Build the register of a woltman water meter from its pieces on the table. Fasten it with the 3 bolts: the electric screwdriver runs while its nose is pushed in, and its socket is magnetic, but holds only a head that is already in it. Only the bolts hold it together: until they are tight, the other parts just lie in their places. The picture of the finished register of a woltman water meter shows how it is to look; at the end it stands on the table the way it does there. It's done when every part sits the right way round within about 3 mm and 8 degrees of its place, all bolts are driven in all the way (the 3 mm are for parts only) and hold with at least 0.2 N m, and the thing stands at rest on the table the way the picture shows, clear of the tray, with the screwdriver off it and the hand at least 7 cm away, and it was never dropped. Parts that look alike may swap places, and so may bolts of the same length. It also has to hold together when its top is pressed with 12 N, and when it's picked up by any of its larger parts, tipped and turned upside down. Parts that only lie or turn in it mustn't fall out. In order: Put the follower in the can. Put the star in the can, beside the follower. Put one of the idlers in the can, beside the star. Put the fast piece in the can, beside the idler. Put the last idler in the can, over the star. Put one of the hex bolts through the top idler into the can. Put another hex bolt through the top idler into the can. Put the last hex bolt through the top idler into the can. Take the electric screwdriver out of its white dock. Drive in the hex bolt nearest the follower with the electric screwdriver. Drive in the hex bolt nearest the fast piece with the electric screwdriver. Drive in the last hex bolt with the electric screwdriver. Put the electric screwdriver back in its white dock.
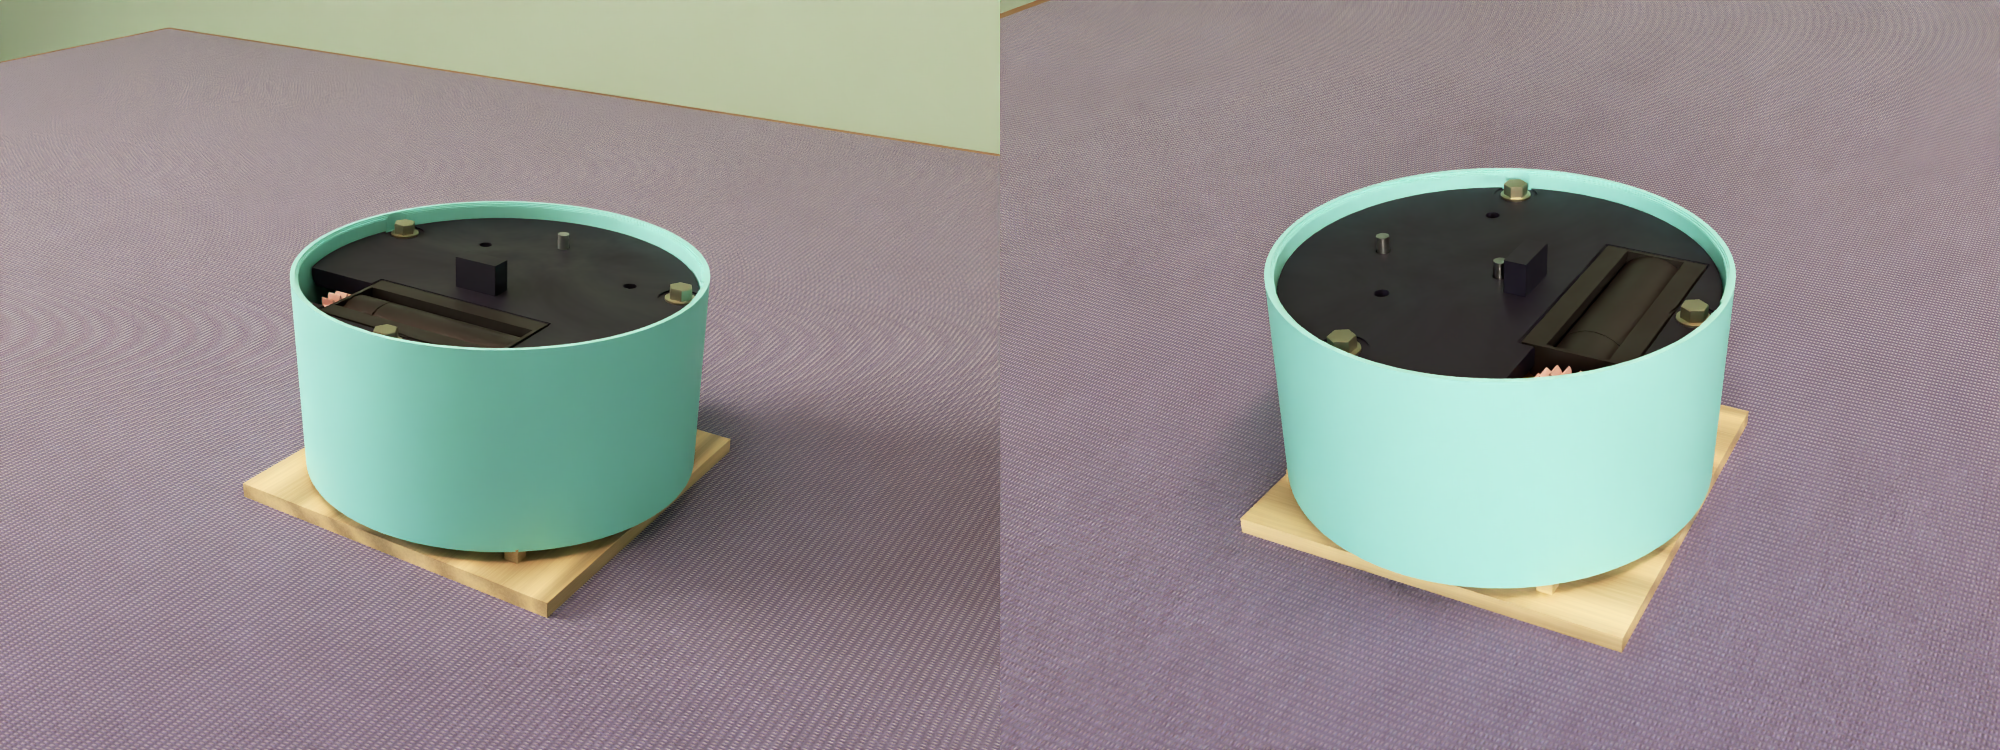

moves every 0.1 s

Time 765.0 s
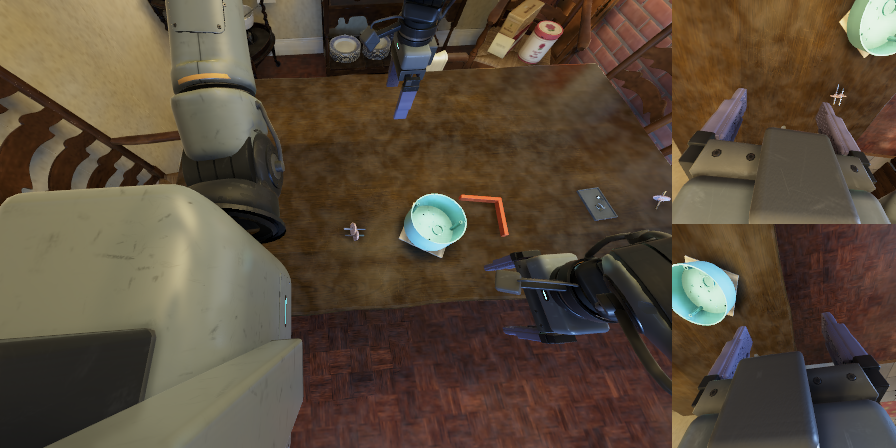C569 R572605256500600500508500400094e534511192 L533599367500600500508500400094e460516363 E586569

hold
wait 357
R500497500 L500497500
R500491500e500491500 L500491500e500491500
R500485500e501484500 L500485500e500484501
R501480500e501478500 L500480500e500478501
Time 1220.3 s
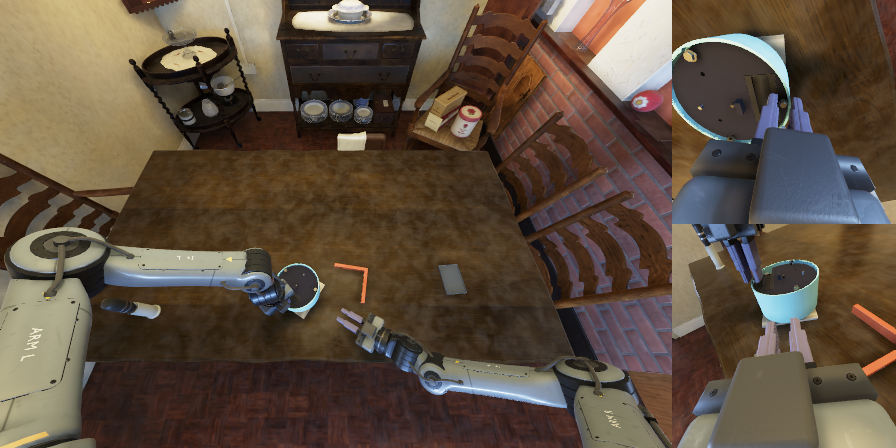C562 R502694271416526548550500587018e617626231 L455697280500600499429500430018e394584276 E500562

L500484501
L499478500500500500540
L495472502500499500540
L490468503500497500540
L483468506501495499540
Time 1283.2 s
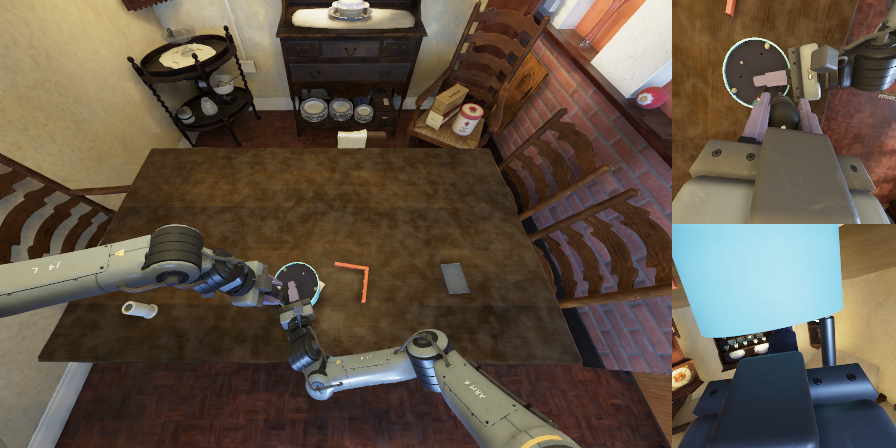C562 R461689294471534589405500469000e552644243 L458657280533594500500500400036e370568256 E500562

hold
L499505497
hold
L499505501
hold
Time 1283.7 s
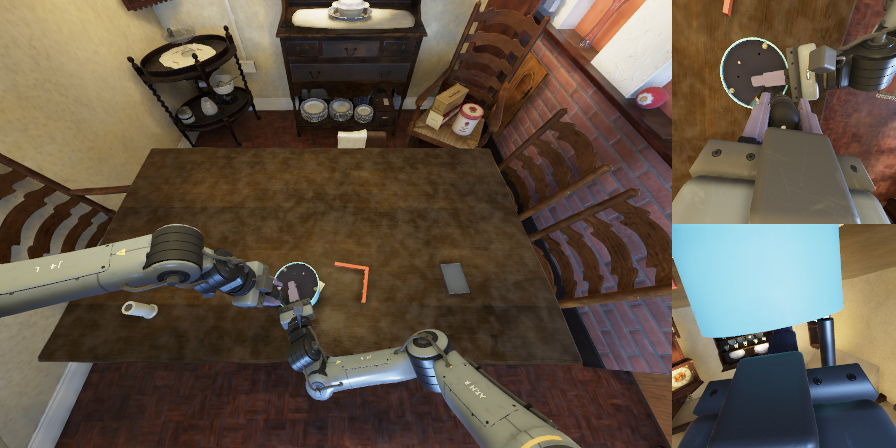C562 R461689294471534589405500469000e552644243 L458657280533595498500498400036e370568256 E500562

hold
hold
L501504500
L502503499
L502502500
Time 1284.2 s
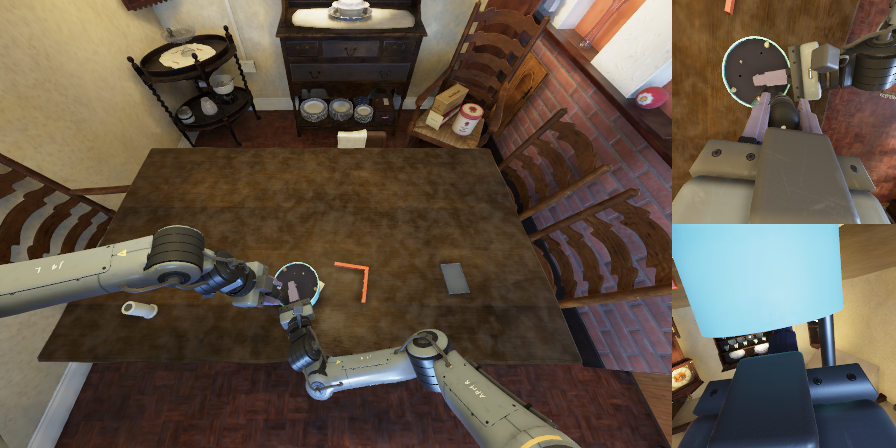C562 R461689294471534589405500469000e552644243 L458658280532595499500499400036e370568256 E500562

L502503500
L501504499
hold
L502504499
L502504500
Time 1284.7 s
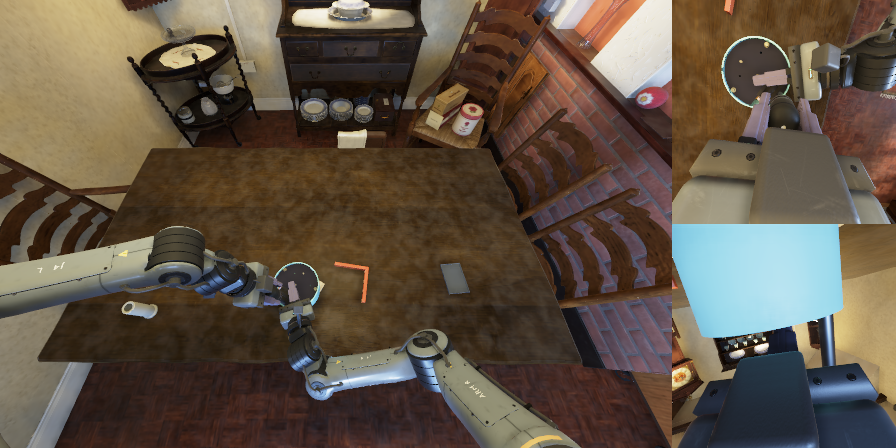C562 R461689294471535589405500469000e552644243 L458658280532595499500500400036e370569256 E500562

hold
L502504499
hold
hold
hold
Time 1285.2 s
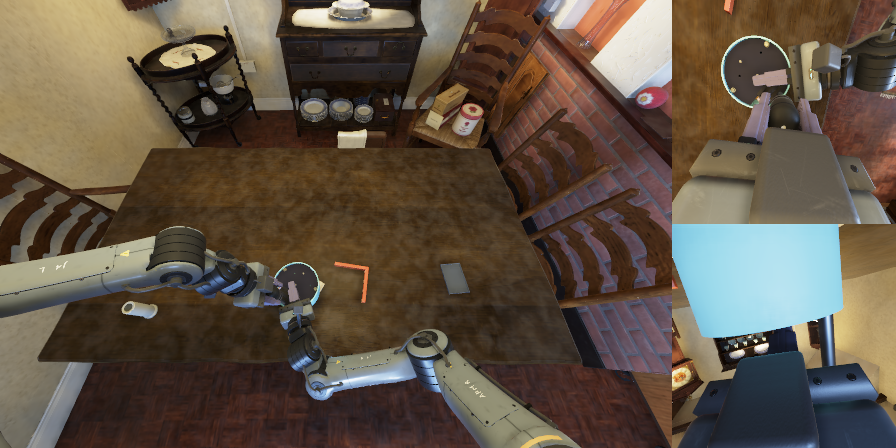C562 R461689294471535589405500469000e552644243 L458659280532595499500499400036e370569256 E500562

hold
L502504499
hold
hold
L502504500
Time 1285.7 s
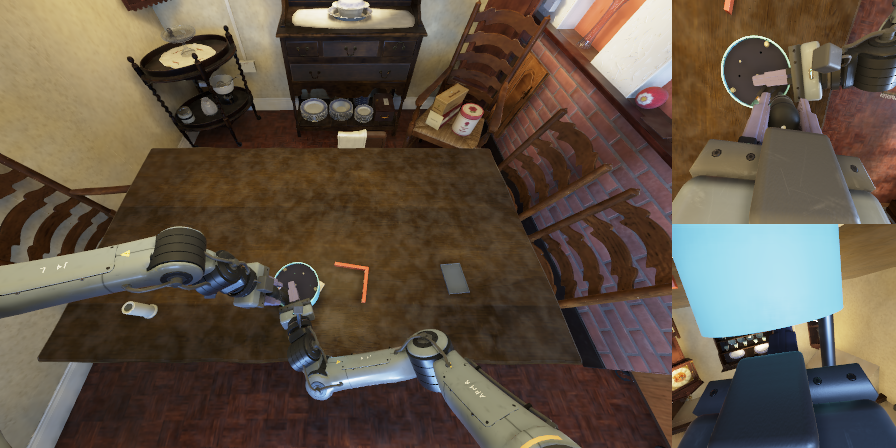C562 R461689294471535589405500469000e552644243 L458659280532595499500499400036e370569256 E500562

hold
hold
hold
hold
L502504499
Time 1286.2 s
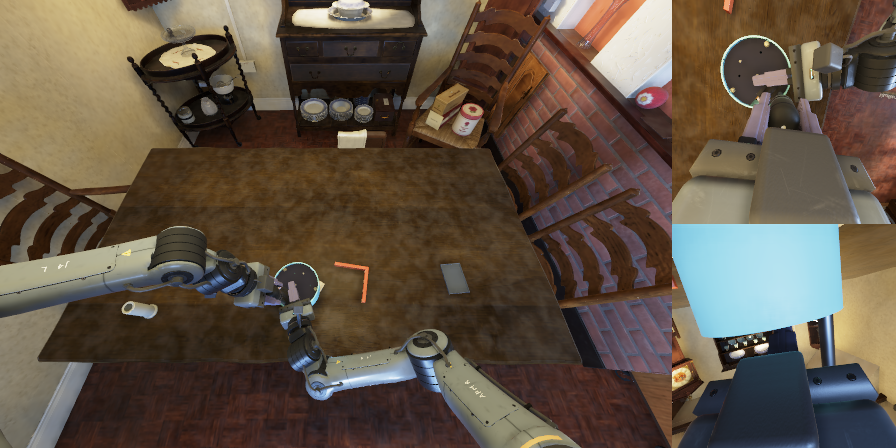C562 R461689294471535589405500469000e552644243 L458659280532595499500499400036e370569256 E500562

hold
hold
hold
hold
hold
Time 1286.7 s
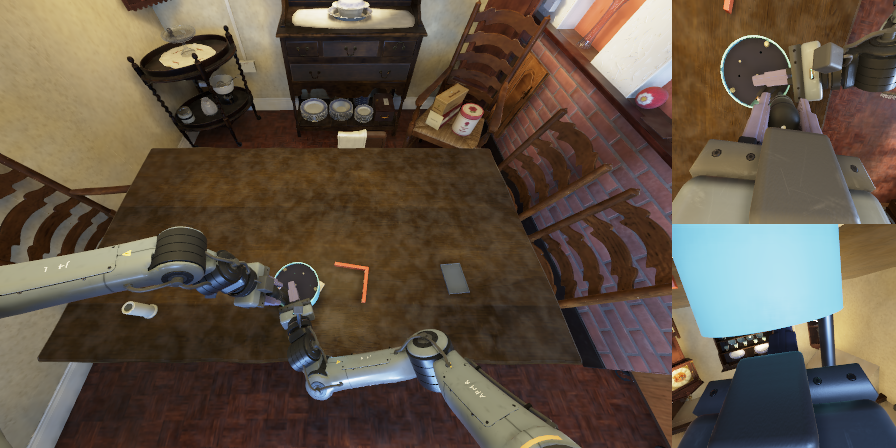C562 R461689294471535589405500469000e552644243 L458660280532595499500499400036e370569256 E500562

hold
hold
Le496590473
hold
L498505499
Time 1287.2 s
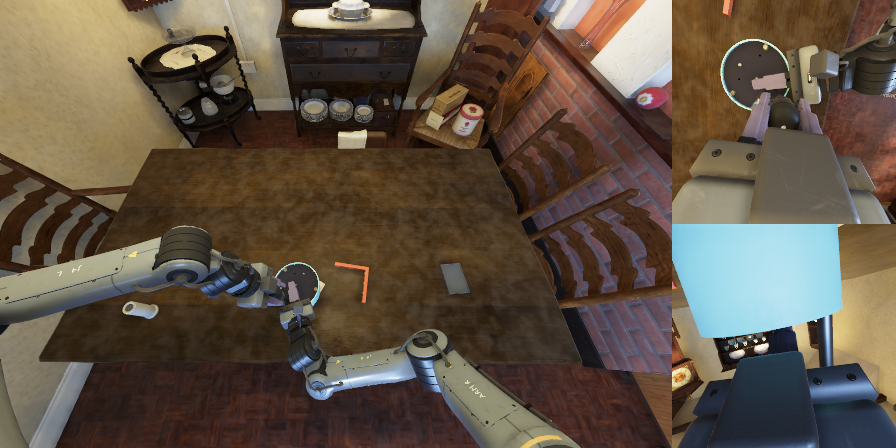C562 R461690294471535589405500469000e552644243 L460660280531595499498500400037e370582255 E500562

L494505500500498498500
hold
L498504500
hold
hold
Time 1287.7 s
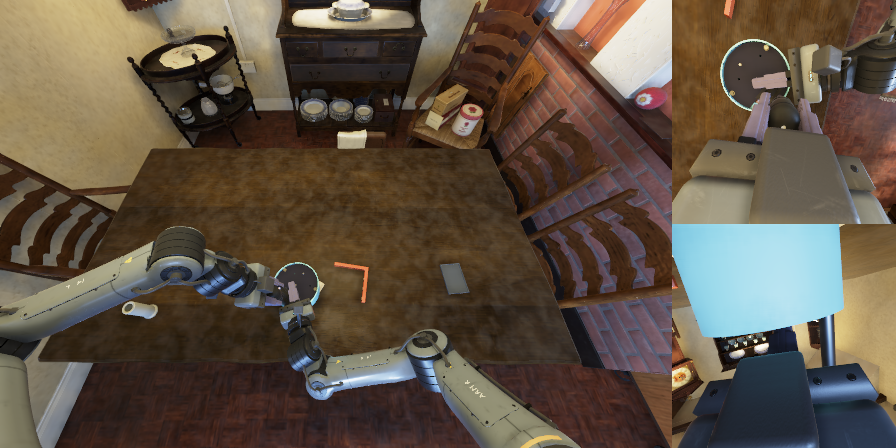C562 R461690294471535589405500469000e552644243 L459660280534594499500499400037e369592249 E500562

hold
L499505499
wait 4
Le503512499
hold
L499503499
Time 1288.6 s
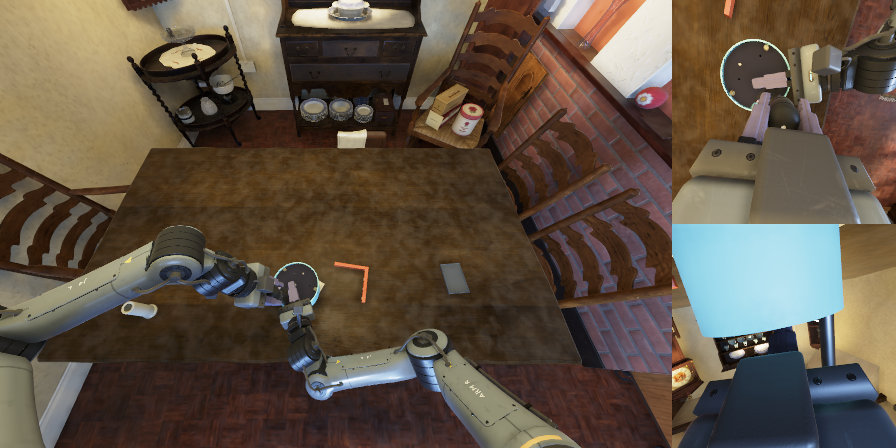C562 R461689294471534589405500469000e552644243 L459660280534594499500499400037e370594249 E500562

L498502499e499496502
L499499499
L499497499e500492503
L499495499
L499492500e500489505
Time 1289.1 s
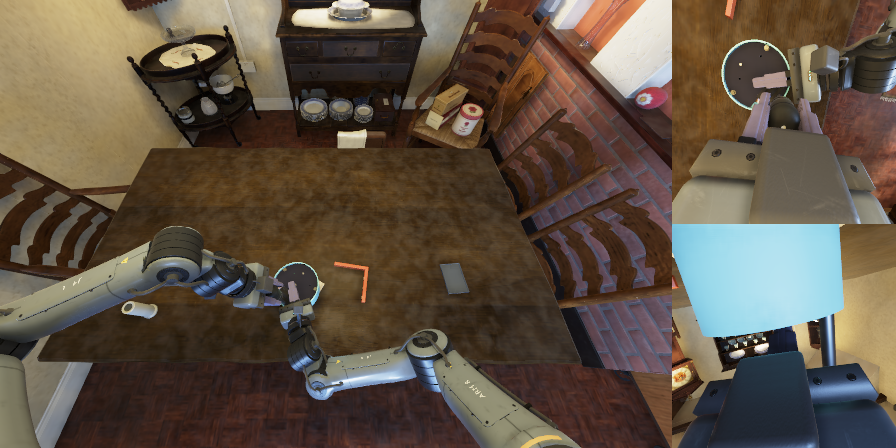C562 R461689294471535589405500469000e552644243 L459658280534594500500500400037e369591249 E500562

L499485500e499484507
L499482500e499482506
L500485499e498485503
L500489499
L500494499
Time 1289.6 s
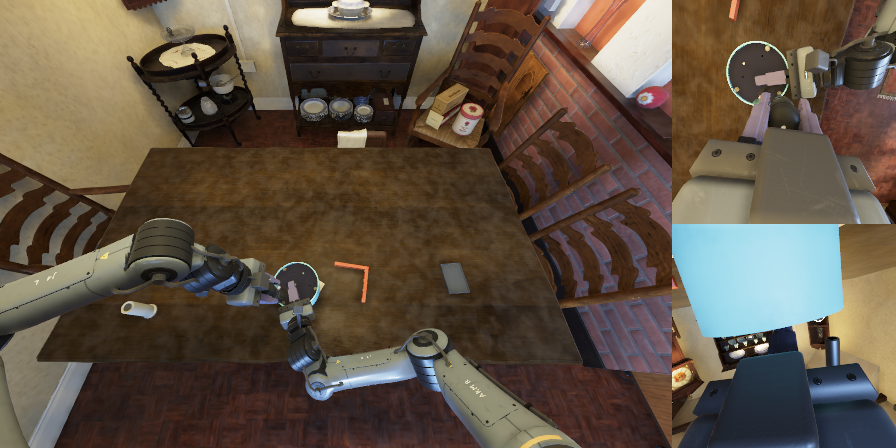C562 R461688294471535589405500469000e552644243 L458650280533594500500500400037e368583252 E500562

hold
hold
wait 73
R502505499498500499520 L497499500500499500500
R502502499 L491497500500497500500
R503497500499501499500 L481495500500495500500e488490484
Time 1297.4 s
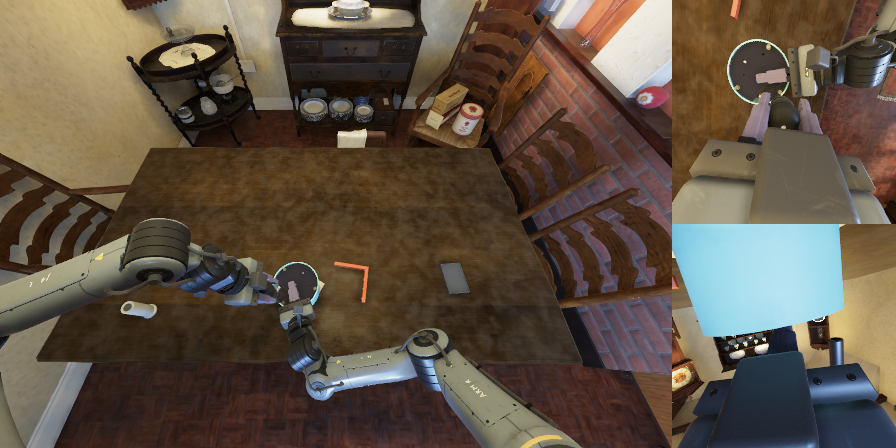C562 R462688294471535589405500469001e552644244 L456650280533594500502500400037e367582250 E500562

R506492503499502499500 L471493499500494501500
R511488508499503500540 L462491499500492501500
R521489513499505500540 L455489501500489501500
R530493517499508499500e515498499 L450488500500488501500
R537496522500510500500e519504487 L448488499500487501500
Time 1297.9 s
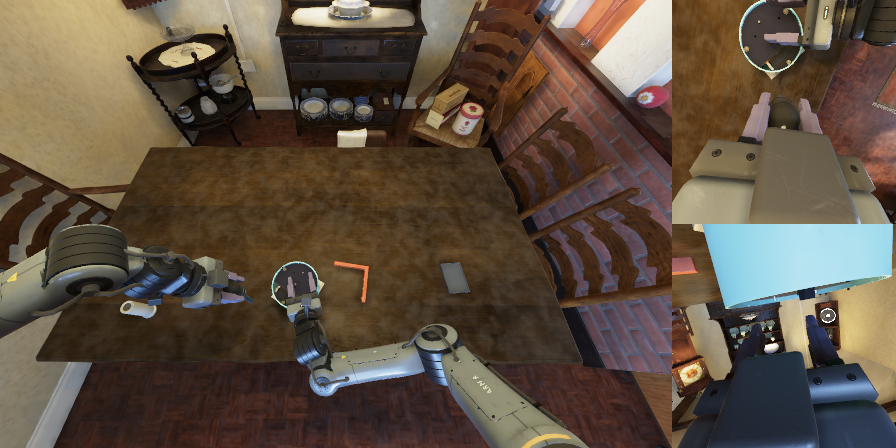C562 R471683299479537590403500477060e557643245 L435645279531595506520500402037e356574229 E500562

R542499525500511500500e521507484 L448489498500487501500
R546501526500512500500e520507485 L448489498500488501500
R546500527500512500500 L447489500501488501500
R547501526500512500500e517503489 L448491501501488501500
R547500527500512500500 L449494501500488500500
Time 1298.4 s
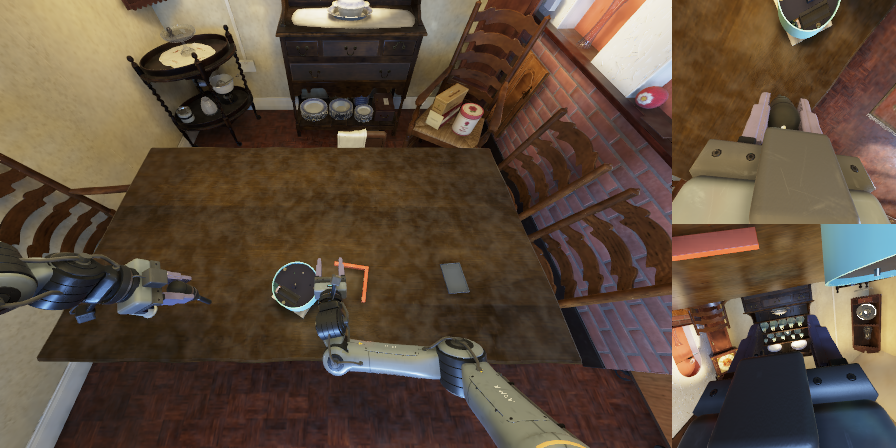C562 R496684314499538593400500499060e568646238 L406639279528595514542501409037e352567205 E500562

R546501526500512500500 L449496499500488500500
R546499528501512499500 L448499500501487500500
R546500526501512499500 L449503501501487500500
R543500524501511500500 L449506500501488500500
R537499521501509500500 L449507500501488499500e502499487
